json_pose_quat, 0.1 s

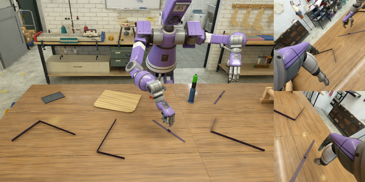R 676 -83 842, 0 0 -100, 79 62 0, 18, tips 15 24 125, 15 70 125, 6 43 74, -10 40 66. L 469 330 1040, 0 1 -100, -97 25 0, 96, tips 15 12 123, 21 -106 124, 4 -106 125, -13 -107 122. Base. Camera 1521 -305 1547, -86 5 -50, 4 100 2
{"right": {"position": [0.676, -0.083, 0.842], "rotation": [0.001, 0.437, 0.899, 0.001], "gripper": 0.018, "thumb": [0.015, 0.024, 0.125], "index": [0.015, 0.070, 0.125], "middle": [0.006, 0.043, 0.074], "ring": [-0.010, 0.040, 0.066]}, "left": {"position": [0.469, 0.330, 1.040], "rotation": [0.003, -0.610, 0.792, 0.001], "gripper": 0.096, "thumb": [0.015, 0.012, 0.123], "index": [0.021, -0.106, 0.124], "middle": [0.004, -0.106, 0.125], "ring": [-0.013, -0.107, 0.122]}, "base": [0.000, 0.000, 0.000]}

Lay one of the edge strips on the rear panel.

{"right": {"position": [0.674, -0.080, 0.835]}}
